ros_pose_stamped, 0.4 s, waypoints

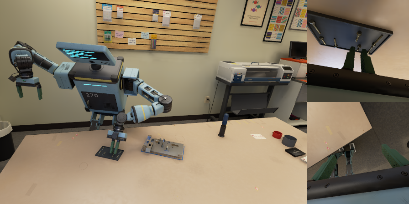R 415 -311 291, 0 0 -100, 0 -100 0, 110. L 523 229 28, 57 -10 -82, 17 99 0, 15. Base. Camera 1389 478 731, -92 -3 -38, -7 100 7
right_pose: {position: {x: 0.4154, y: -0.3111, z: 0.2915}, orientation: {x: 1.000, y: 0.000, z: 0.001, w: 0.001}}
right_gripper: {position: 0.1100}
left_pose: {position: {x: 0.5235, y: 0.2294, z: 0.0277}, orientation: {x: 0.079, y: 0.950, z: -0.026, w: 0.302}}
left_gripper: {position: 0.0154}
base: {forward: 0.0000, left: 0.0000, turn_left: 0.000}

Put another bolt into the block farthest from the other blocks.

left_pose: {position: {x: 0.5236, y: 0.2295, z: 0.0170}, orientation: {x: 0.079, y: 0.950, z: -0.026, w: 0.302}}
base: {forward: -0.0001, left: 0.0002, turn_left: 0.000}
